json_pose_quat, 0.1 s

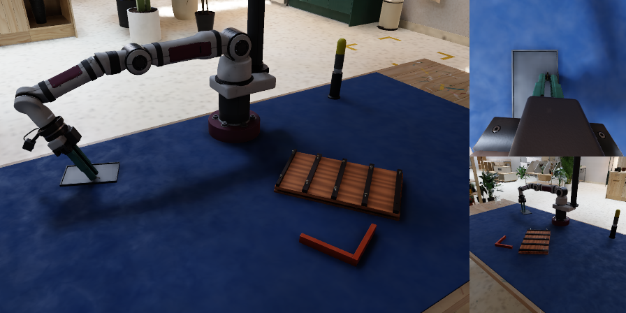R 45 -477 20, 24 41 -88, 87 -49 1, 10. Camera 1036 -634 653, -72 44 -53, 52 85 1
{"arm": {"position": [0.045, -0.477, 0.020], "rotation": [0.120, -0.836, -0.490, -0.215], "gripper": 0.010}}

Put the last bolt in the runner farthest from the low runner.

{"arm": {"position": [0.044, -0.477, 0.018], "rotation": [0.119, -0.836, -0.491, -0.214]}}
